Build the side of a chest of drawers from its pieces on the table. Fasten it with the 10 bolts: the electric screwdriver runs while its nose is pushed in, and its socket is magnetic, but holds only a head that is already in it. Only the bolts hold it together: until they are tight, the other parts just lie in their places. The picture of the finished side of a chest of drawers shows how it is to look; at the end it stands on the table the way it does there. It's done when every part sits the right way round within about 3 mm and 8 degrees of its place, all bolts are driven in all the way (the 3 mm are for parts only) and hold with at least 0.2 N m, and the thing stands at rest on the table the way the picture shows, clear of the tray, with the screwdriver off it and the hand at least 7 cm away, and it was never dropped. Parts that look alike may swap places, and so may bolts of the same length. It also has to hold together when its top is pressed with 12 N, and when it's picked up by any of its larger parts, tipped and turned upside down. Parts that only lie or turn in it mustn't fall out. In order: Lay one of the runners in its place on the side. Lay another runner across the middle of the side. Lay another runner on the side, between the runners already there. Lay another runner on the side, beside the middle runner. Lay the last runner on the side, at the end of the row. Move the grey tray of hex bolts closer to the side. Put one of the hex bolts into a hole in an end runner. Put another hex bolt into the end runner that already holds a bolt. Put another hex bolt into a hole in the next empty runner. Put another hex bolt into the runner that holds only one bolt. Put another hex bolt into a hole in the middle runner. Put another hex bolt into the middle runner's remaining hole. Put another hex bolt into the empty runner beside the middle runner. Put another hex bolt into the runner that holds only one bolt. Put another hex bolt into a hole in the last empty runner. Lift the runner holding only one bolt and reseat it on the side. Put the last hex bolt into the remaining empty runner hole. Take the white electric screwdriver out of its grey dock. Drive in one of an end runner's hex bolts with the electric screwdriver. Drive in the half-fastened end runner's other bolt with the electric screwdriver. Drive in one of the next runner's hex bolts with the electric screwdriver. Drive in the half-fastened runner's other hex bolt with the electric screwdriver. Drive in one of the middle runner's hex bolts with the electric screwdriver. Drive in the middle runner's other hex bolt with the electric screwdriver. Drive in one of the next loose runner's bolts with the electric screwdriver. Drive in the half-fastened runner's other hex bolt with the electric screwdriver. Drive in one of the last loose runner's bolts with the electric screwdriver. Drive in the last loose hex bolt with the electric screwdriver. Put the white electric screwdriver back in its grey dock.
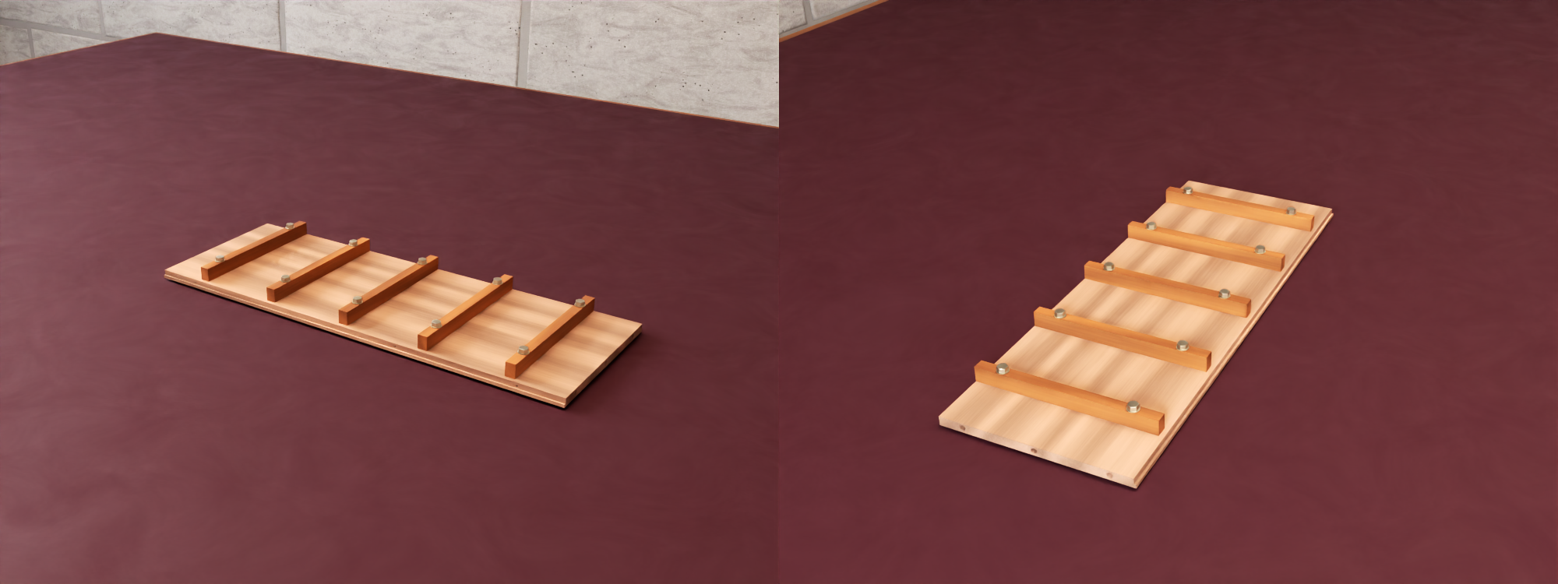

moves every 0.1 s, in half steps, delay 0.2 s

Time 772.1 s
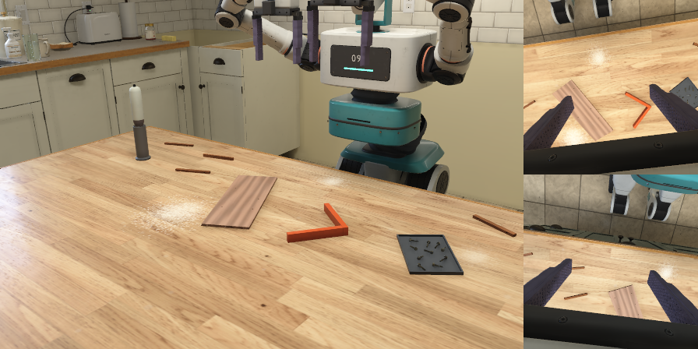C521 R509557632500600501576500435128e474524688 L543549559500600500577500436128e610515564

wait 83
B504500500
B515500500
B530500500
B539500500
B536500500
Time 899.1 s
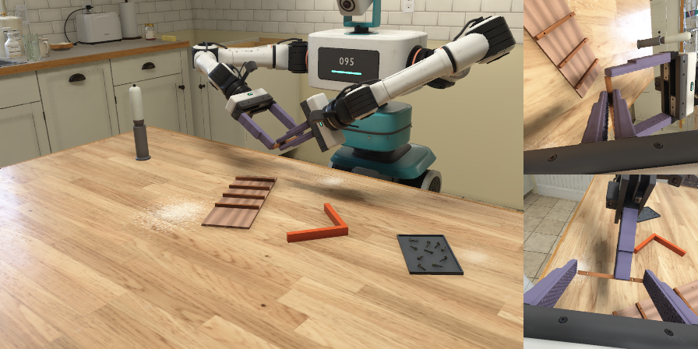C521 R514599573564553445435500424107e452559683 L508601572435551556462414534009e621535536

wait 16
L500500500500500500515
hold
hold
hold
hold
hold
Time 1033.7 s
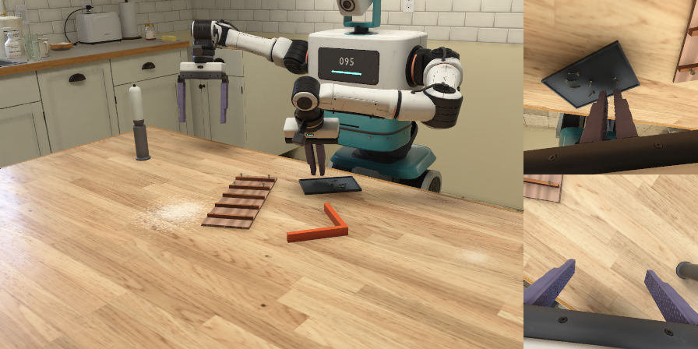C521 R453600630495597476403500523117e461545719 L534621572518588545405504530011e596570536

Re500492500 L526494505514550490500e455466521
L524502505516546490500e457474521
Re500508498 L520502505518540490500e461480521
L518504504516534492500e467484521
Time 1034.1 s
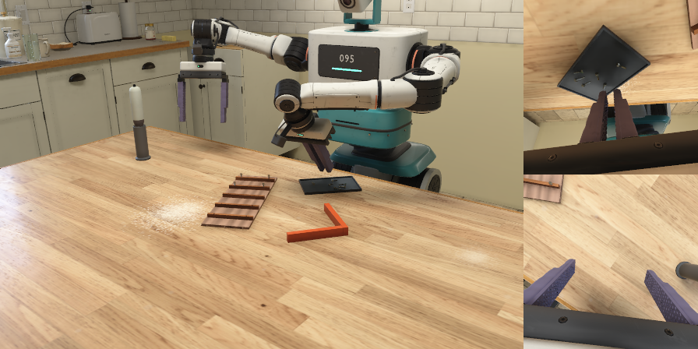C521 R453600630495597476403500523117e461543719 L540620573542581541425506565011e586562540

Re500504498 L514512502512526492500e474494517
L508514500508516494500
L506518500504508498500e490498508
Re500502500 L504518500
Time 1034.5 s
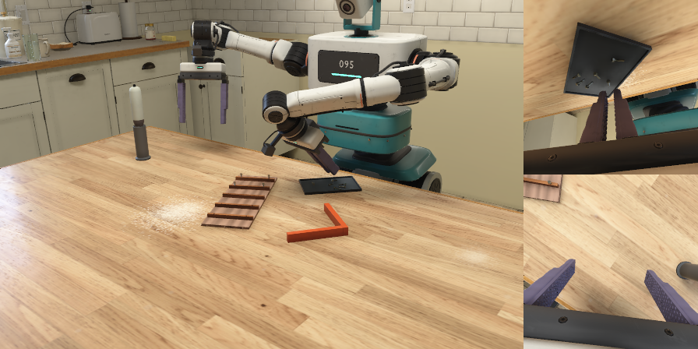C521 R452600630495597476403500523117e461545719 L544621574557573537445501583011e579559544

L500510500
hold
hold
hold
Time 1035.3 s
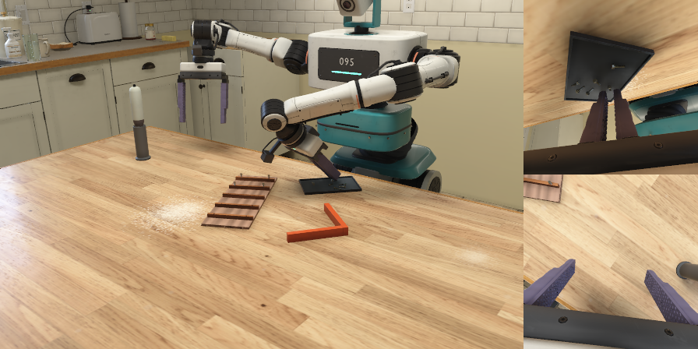C521 R453600630495597476403500523117e461544719 L545625574559572536448500585011e578558545

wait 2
L500502500
L500506500e494492504
L500508500
L498508500e494492506
Re500498500
L498504500
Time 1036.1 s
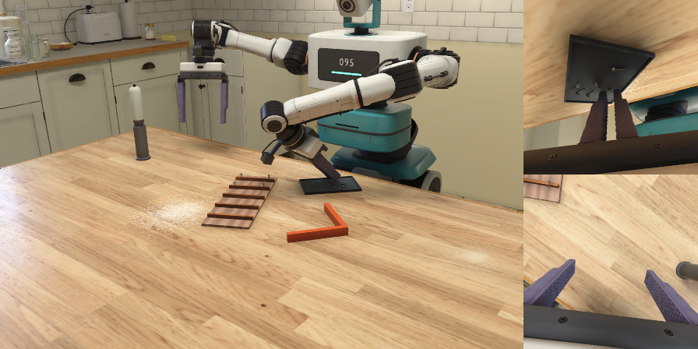C521 R453600630495597476403500523117e461545719 L545626574559572536448500585011e577557545

hold
hold
L500500500500500500495
hold
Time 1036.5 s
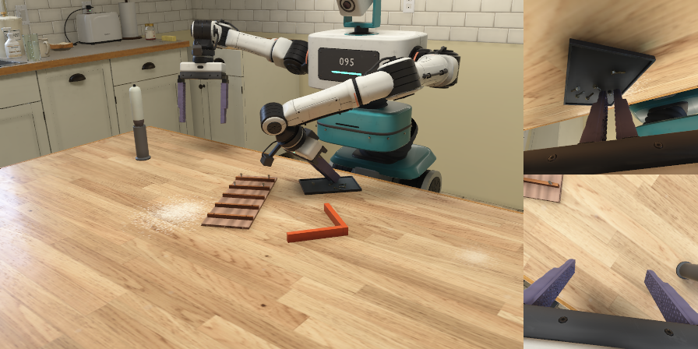C521 R453600630495597477403500523117e461544719 L545627574559572536448500585011e576556546

L502500500
hold
hold
L500500500500500500497
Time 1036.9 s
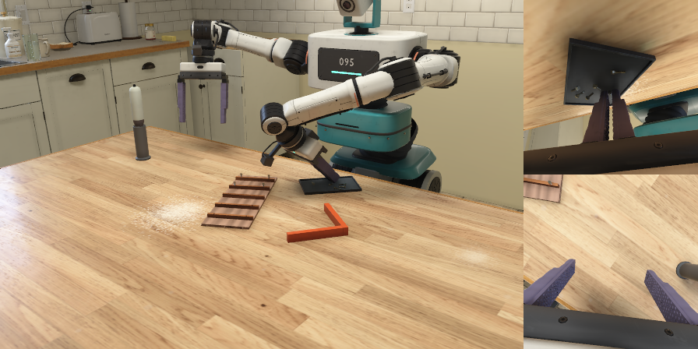C521 R453600630495597476403500523117e461545719 L545627574559572536448500585006e576556546

L500500500500500500504
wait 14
L500496500
L500490500
L498484498498500500500
L494478496496500502500
L482474492488496506500
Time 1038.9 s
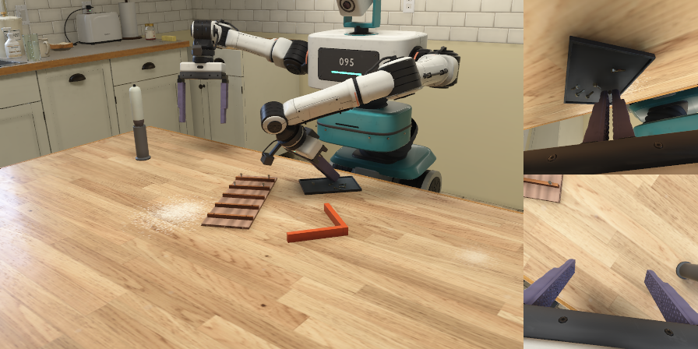C521 R453600630495597476403500523117e461545719 L545626574559572536448500585006e576555546

L472474487478492509500
L459480479466488515500
L445486470455486521500
L433492466447482527500
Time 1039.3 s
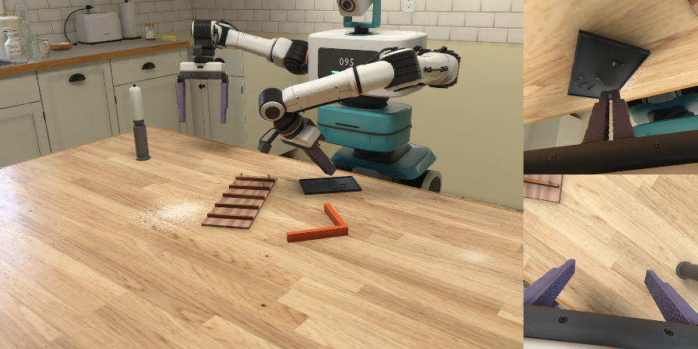C521 R453600630495597476403500523117e461545719 L541620572555578531445506583006e576550547

L427498462445478532500
L425500460445476536500
L425498462447474539500
L425498462449474541500
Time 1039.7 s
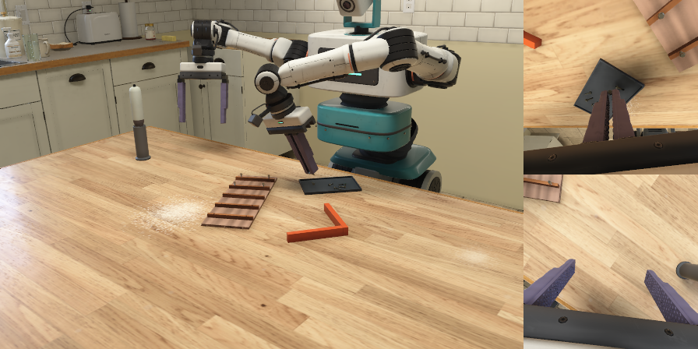C521 R453600630495597476403500523117e461544719 L527618564536593504431524568006e575539551

L427498462451474545500
L429498462455476547500
L431498462459478545500
L439504468465482541500
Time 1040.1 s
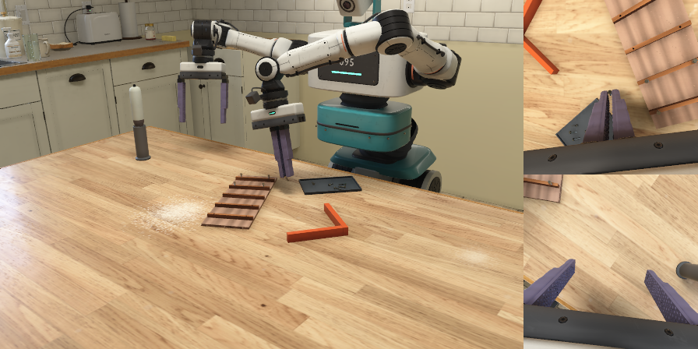C521 R453600630495597477403500523117e461544719 L510618555509595470412522543006e573530557

L451512475471486535500
L467518481481490525500
L480520487490494516500
L492516494494496508500e490516498
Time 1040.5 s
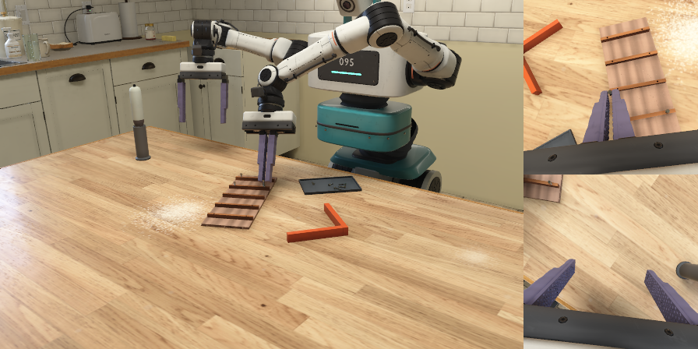C521 R453600630495597476403500523117e461544719 L497619548487582445403502526006e568528564

L498512498
L500508500
Le502508494
hold
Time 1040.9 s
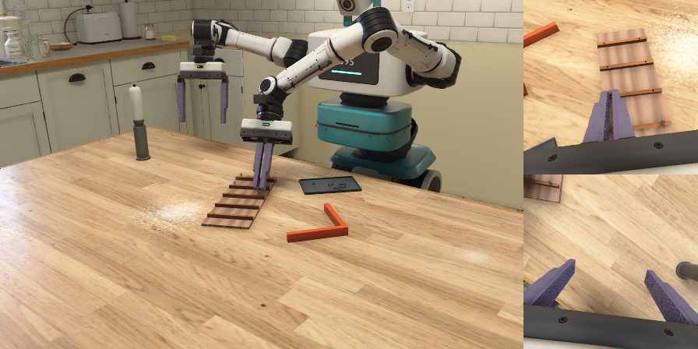C521 R453600630495597476403500523117e461544719 L494622546483578440403496523006e566531564

hold
hold
hold
hold
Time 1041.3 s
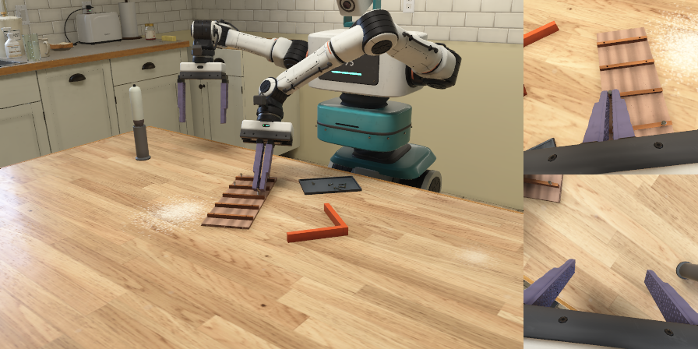C521 R453600630495597476403500523117e461544719 L494623546483578440403496523006e566532563

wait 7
L500502500
L500504500
L500506500
L500506500
hold
L500502500
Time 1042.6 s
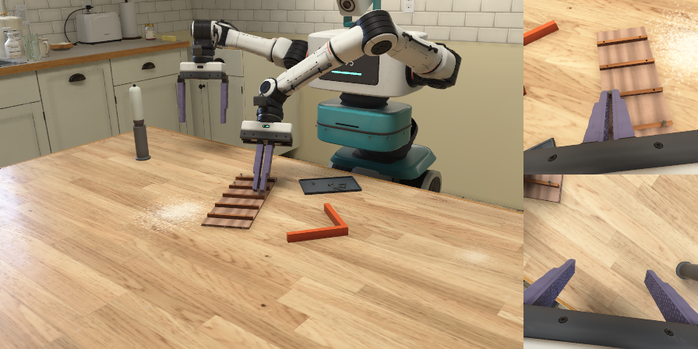C521 R453600630495597476403500523117e461544719 L494623546483578440403496523006e566532563

hold
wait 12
L500502500
L500506498
L500508498
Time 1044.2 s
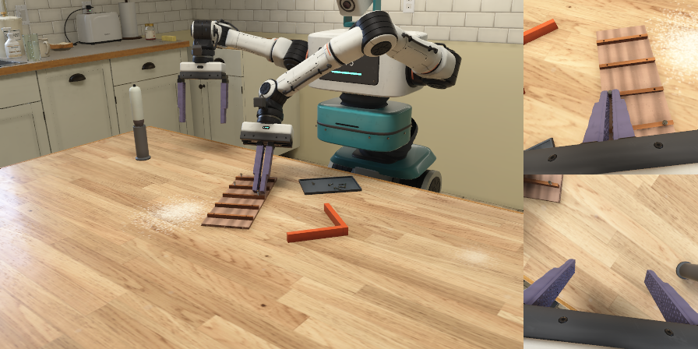C521 R453600630495597476403500523117e461544719 L494624546483578440403496523006e566532563

L500508500
L500506500
L500504500
L500504500
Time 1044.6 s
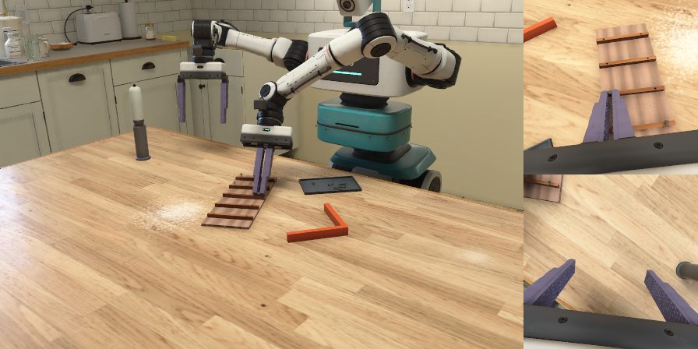C521 R453600630495597476403500523117e461544719 L494626546483578440403496523006e565533563

hold
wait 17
L500504500502500500514
L500504500502500500506
hold
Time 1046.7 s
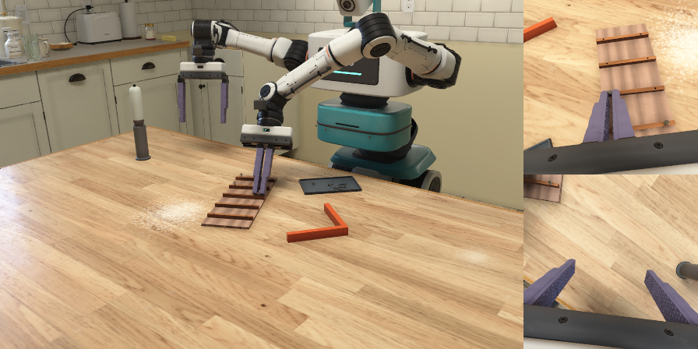C521 R453600630495597476403500523117e461544719 L494626546483578440403496523006e565533563

hold
hold
hold
hold
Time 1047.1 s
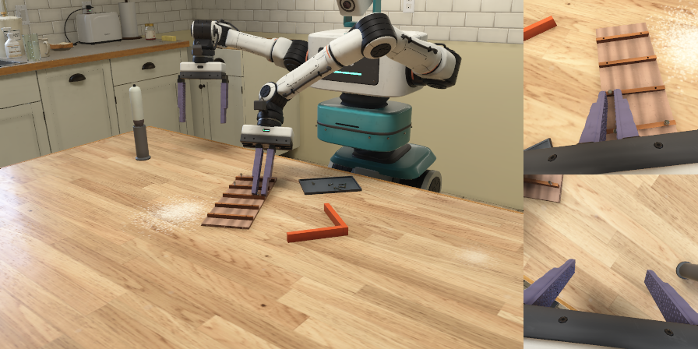C521 R453600630495597476403500523117e461544719 L494626546483578440403496523012e565533563

L500498502
L502492504
L504484506500500498500
L508478510504502496500
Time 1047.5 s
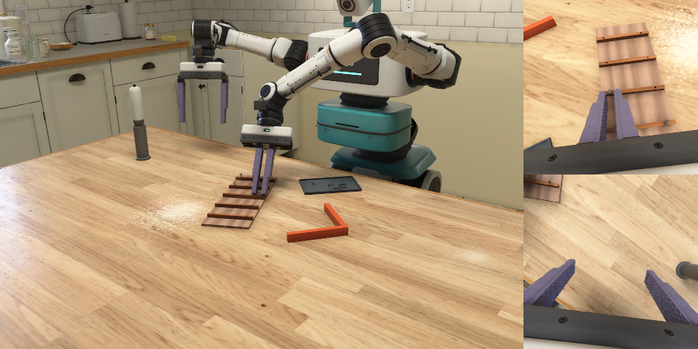C521 R453600630495597476403500523117e461544719 L494626546483579440403496523012e565533563

L518476514510504490500
L529476519518506485503
L541482523529508479500
L553488525537510471500
